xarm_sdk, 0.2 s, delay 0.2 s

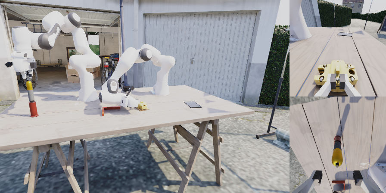R 351 -710 271, 1 -1 -100, -99 16 -1, 60. L 421 -13 67, -9 97 -20, 100 9 -1, 6. Camera 1570 -379 448, -90 33 -28, 34 94 2
right.set_servo_cartesian([351.0, -710.4, 271.0, -179.7, -0.3, -99.4])
right.set_gripper_position(638)
left.set_servo_cartesian([420.9, -13.3, 67.1, -177.1, -78.3, 92.5])
left.set_gripper_position(65)

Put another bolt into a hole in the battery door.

right.set_servo_cartesian([351.0, -710.3, 271.1, -179.7, -0.2, -99.4])
left.set_servo_cartesian([420.9, -13.2, 64.1, -177.2, -78.2, 92.6])
left.set_gripper_position(1)
